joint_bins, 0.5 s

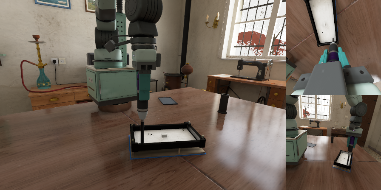R joints 22 35 18 112 -16 36 -62, 443 -93 196, 1 1 -100, 93 -38 0, 32. Camera 793 -322 307, -81 53 -27, 54 84 2

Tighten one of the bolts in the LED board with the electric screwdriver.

128 128 128 128 128 129 128 60
